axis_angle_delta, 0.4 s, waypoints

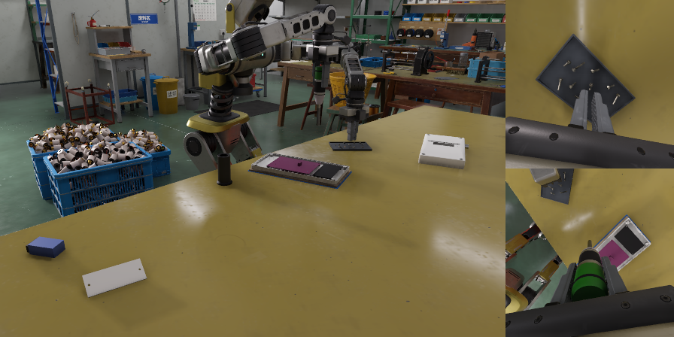R 418 -104 272, 0 0 -100, 87 -50 0, 37. L 473 106 40, 0 1 -100, 44 90 0, 8. Base. Camera 955 -1370 490, -50 79 -36, 85 53 0

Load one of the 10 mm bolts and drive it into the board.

right position: 0.0 0.0 0.1; rotation: 0.76 -0.59 -0.28 0.1; gripper: 2.7
left position: 0.0 0.0 -0.5; rotation: -0.37 0.01 0.93 0.1; gripper: 0.9
